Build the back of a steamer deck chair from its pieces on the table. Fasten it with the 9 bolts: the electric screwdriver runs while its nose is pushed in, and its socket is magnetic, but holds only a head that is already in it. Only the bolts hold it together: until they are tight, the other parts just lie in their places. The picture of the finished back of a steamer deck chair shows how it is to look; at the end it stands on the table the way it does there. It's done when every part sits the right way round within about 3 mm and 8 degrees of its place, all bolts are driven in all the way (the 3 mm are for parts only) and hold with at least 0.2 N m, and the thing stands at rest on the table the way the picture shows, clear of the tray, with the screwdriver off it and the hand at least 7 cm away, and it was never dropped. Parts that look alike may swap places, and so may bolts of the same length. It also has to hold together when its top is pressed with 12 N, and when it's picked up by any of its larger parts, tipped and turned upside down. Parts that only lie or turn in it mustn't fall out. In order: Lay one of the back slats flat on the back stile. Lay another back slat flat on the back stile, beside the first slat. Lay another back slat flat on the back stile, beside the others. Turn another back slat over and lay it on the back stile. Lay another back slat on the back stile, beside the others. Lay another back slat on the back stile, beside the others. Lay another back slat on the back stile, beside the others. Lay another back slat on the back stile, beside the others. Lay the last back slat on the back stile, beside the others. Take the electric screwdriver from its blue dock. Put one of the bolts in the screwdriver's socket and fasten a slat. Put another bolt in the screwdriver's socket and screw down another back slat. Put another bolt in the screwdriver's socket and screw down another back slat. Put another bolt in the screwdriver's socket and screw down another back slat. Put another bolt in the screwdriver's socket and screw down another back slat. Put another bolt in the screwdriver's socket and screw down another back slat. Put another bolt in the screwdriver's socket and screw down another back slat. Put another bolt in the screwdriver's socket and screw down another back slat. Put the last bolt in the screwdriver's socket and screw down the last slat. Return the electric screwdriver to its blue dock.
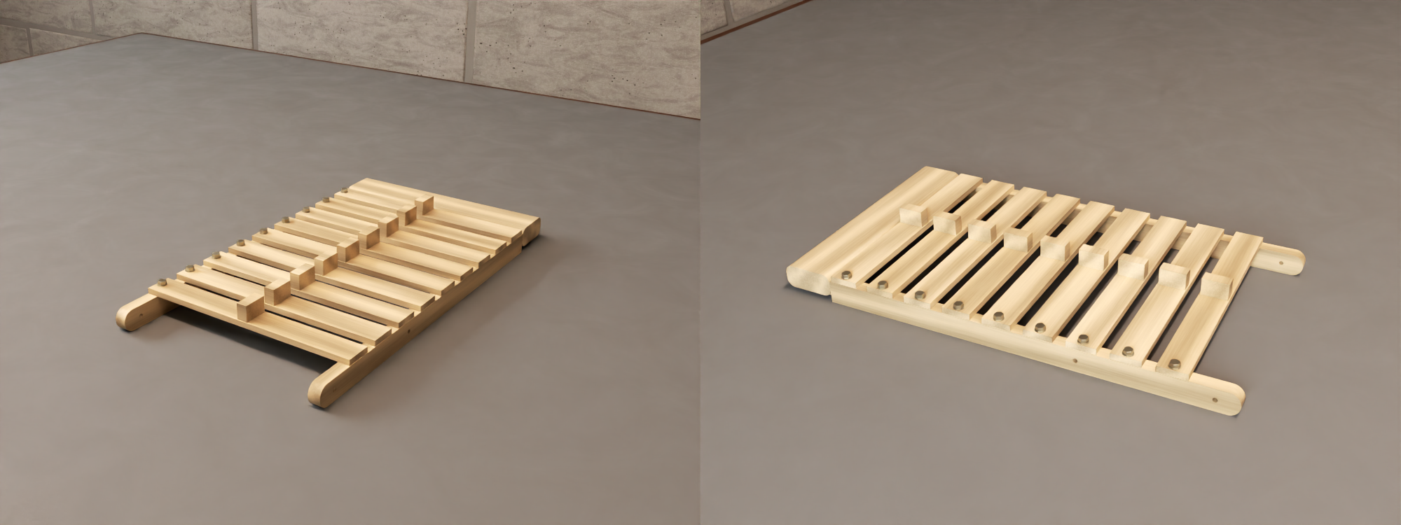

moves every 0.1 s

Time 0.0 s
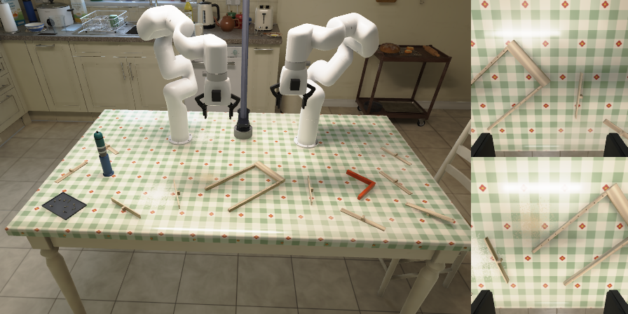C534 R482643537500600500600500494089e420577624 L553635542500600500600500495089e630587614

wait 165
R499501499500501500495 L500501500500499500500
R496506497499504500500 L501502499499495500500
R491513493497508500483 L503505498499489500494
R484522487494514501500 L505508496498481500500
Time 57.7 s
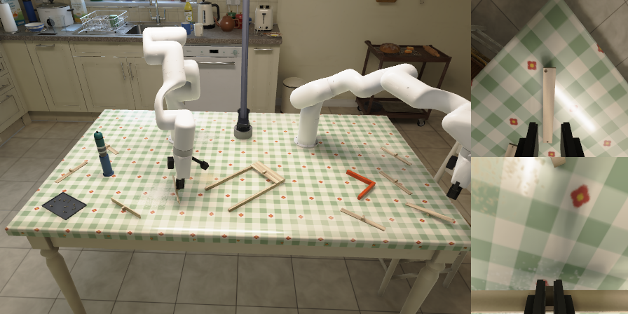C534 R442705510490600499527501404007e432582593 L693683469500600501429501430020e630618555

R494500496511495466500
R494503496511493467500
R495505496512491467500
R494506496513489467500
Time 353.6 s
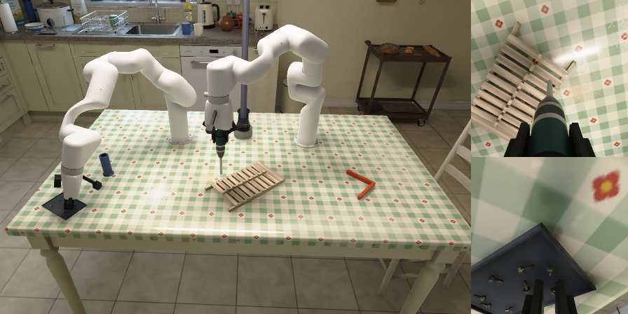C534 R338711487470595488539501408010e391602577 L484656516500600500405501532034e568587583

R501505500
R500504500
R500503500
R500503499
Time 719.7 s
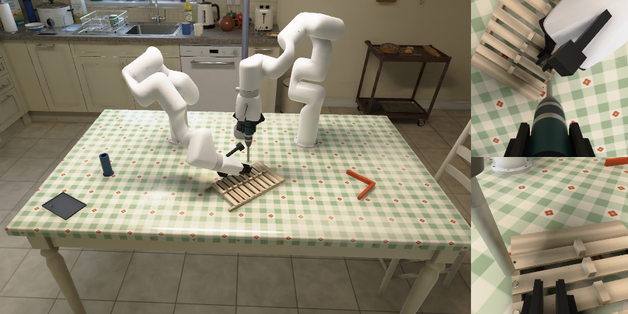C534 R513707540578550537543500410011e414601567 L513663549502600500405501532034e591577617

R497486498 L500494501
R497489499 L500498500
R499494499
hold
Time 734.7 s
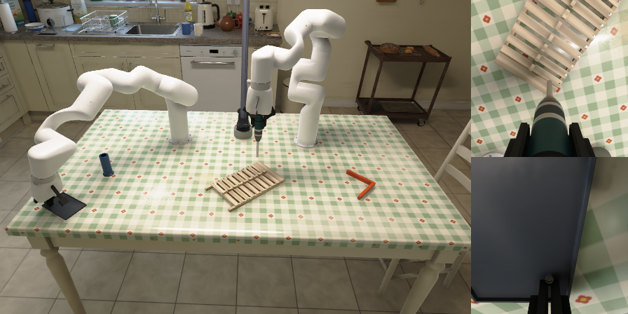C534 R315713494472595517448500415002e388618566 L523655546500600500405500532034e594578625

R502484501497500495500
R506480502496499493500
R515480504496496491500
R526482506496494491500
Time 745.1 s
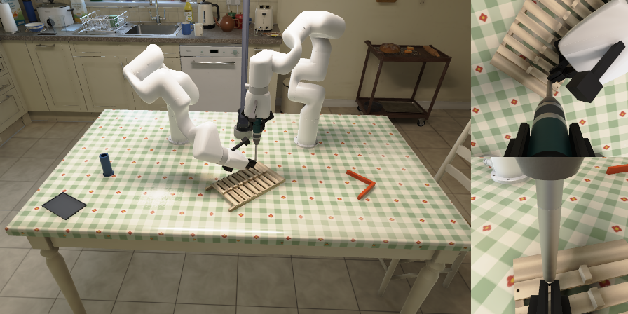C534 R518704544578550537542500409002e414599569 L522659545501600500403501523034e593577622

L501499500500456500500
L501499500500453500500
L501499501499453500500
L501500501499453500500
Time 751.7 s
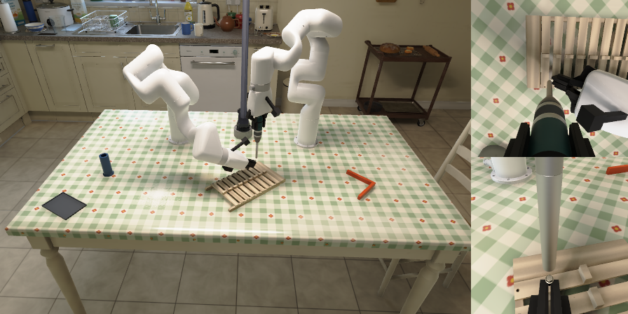C534 R518704544579550537542500409002e414599569 L523657546500600500423500436034e591578627

L497504498
R500499500 L498504499
L499504500
L500504500
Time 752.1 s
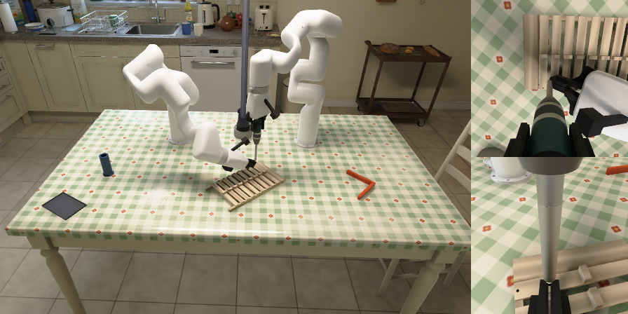C534 R518704544579550536542500409002e414599569 L522659545500600500423500437034e591578625

L500503500
hold
hold
hold
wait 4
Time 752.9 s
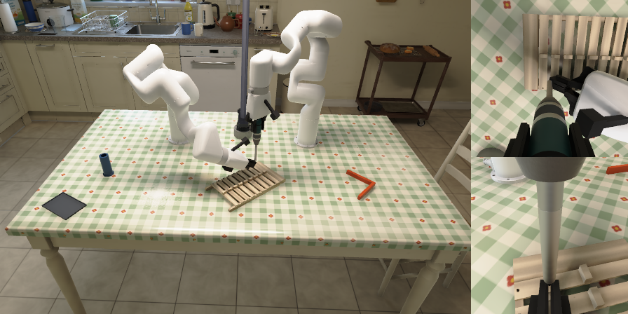C534 R518704544579550536542500409002e414599569 L522659545500600500423500437034e590578625

L500500500500506500500
L500499500500524500500
L500499500500540500500
L499500500500545500500
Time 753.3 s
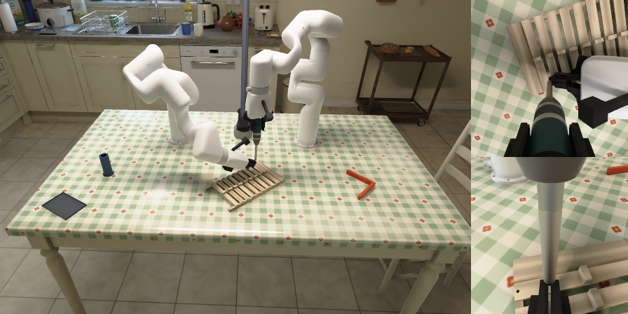C534 R518703544579550537542500409002e414599569 L522659545500600500404500472034e591578624

L499500500500547500500
L499500500500547500500
L499499500500546500500
L499499500500536500500
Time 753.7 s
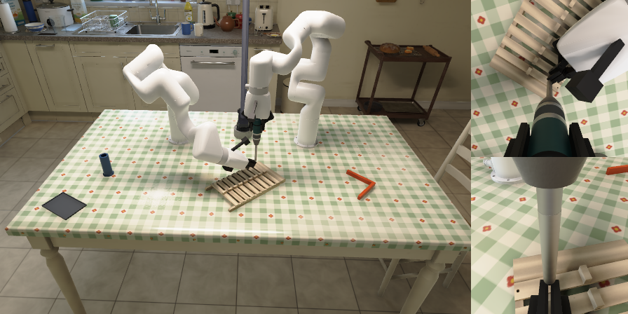C534 R518704544579550537542500409002e414599569 L522660545500600499408500539034e593577623

L500499500500508500500
L500499499500488500500
L500499500500489500500
hold
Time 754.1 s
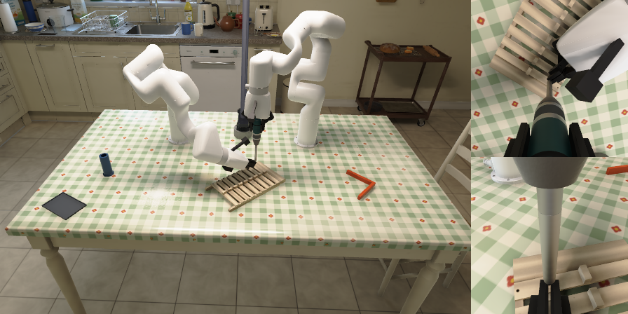C534 R518704544579550537542500409002e414599569 L522660545500600500405500532034e593577622

L500499500
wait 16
R500501500500500500514
R500501500500500500505
hold
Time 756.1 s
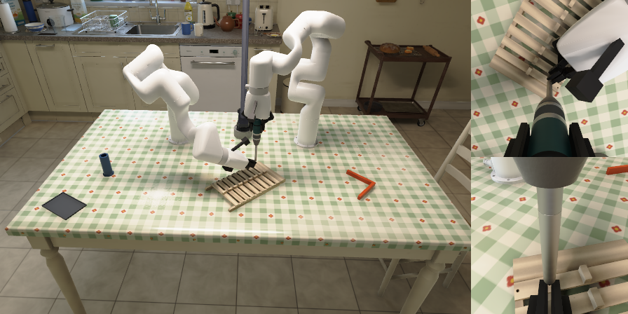C534 R518704544579550537542500409008e414599569 L522660545500600500405500532034e593577622

hold
hold
R500503501 L500497500
R500506501 L500496501
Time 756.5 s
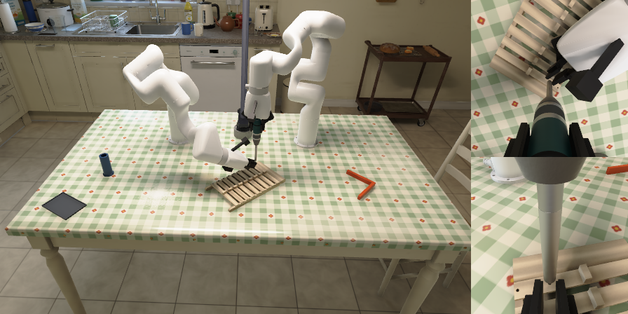C534 R518704544579550536542500409011e414599568 L522660545500600500405500532034e593577623

R500509500 L501496503
R500508499 L502498506
R500507500 L501500510
R501504500 L499501514
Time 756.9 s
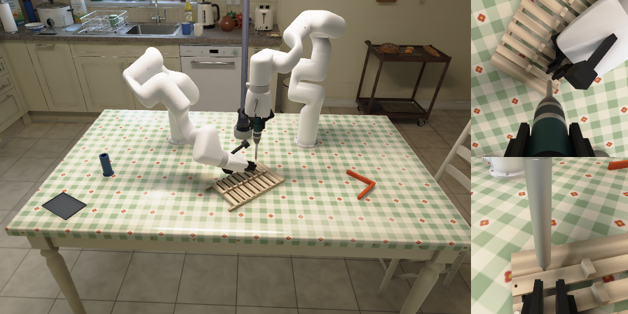C534 R518708544579550537542500409011e414602566 L522659547500600499405500532034e594578625

R500503500 L496504516
R500502500 L494507513
R500503501 L494510511
L494511507
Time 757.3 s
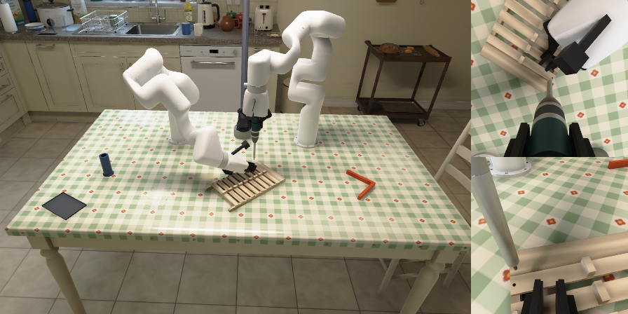C534 R518708544579550536542500409011e414602565 L520662553500600499405500532034e595578627

R500503501 L497510504
L500509501
L500505500
L500503500
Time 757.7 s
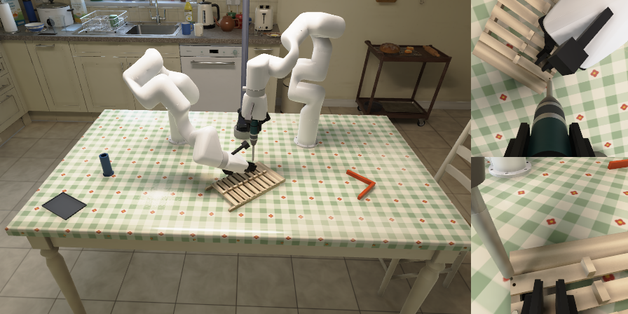C534 R518708544579550537542500409011e414602565 L519666554500600500405500532034e595578626

hold
hold
hold
hold
Re482515492
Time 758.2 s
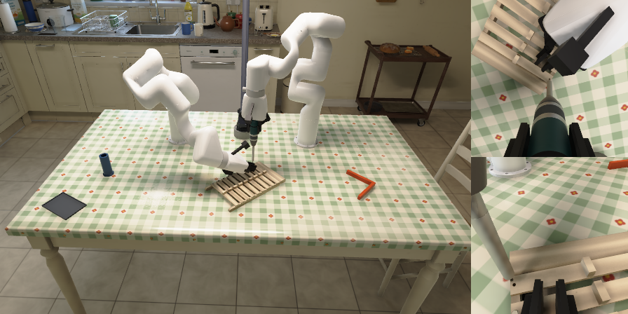C534 R518708544579550537542500409011e414602565 L519666554500600500405500532034e595578626

hold
hold
hold
hold
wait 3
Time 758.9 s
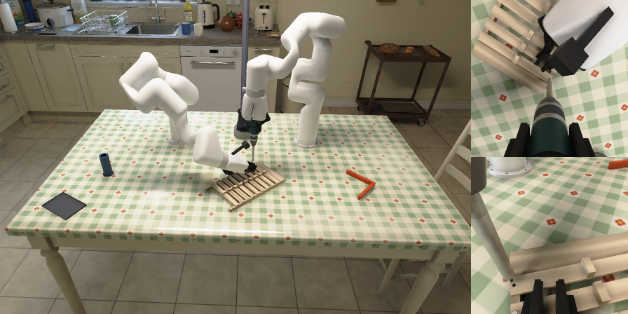C534 R518708544579549537542500409011e409606564 L519666554500600500405500532034e595578626

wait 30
L500501500
L500503500
L500504500
L500503500
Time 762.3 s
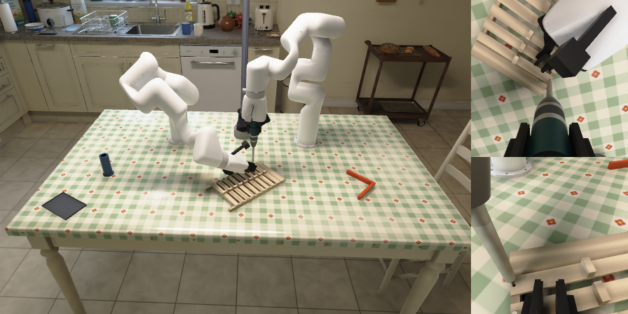C534 R518708544579549537542500409011e409606564 L519668554500600500405500532034e594578625

L500502500
L500502500
hold
L500501500
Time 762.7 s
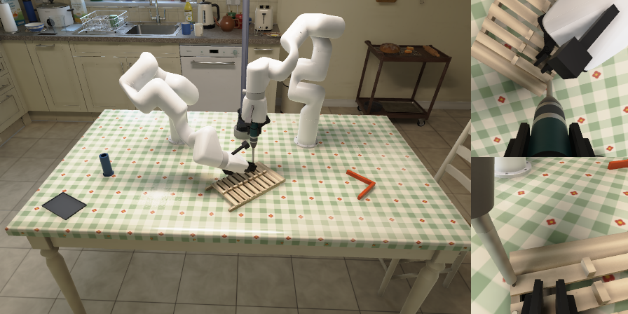C534 R518708544579549537542500409011e409606564 L519669554500600500405500532034e594578625

L500501500
L500501500
L500500500
L500500500
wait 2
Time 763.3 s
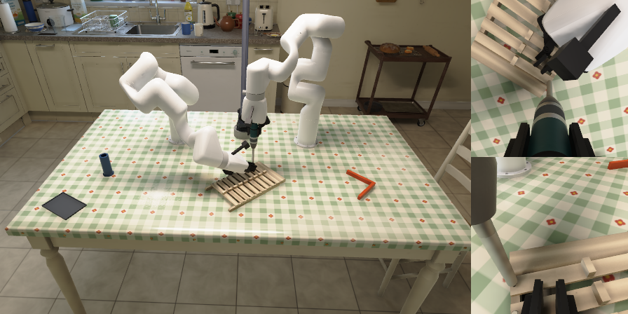C534 R518708544579549537542500409011e409606564 L519670554500600500405500532034e594578625

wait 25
L499500500
L499501500
L499501500
L500501499
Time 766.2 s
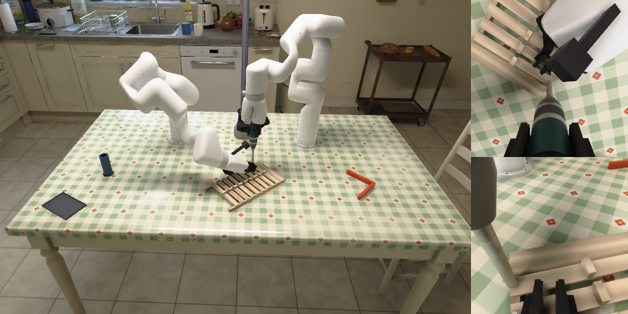C534 R518708544579549537542500409011e409606564 L519670554500600499405500532034e594578625

L500502500
L500502500
L500502500
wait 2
L501502501
L502501501
